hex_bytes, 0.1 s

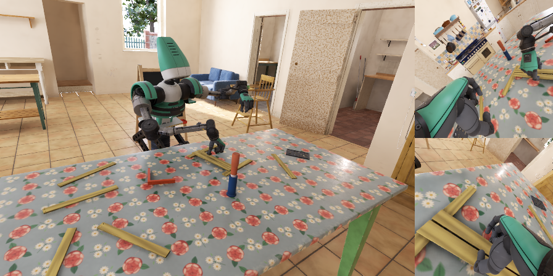R 73 631 1264, -15 99 -9, 65 16 74, 25, tips 16 19 107, 17 74 108, 6 44 74, -10 40 66, -22 39 59. L 266 416 1466, 6 97 -25, -21 26 94, 24, tips 17 -19 106, 17 -74 107, 6 -43 74, -10 -40 67, -21 -39 59. Base. Camera 1424, 2 38 92, 100 -6 0

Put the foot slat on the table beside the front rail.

7FF7E9791800800800BE0800800800800800800800800800800800800800800800800800800800800800BFC800800800800800800800800800800800800800800800800800800
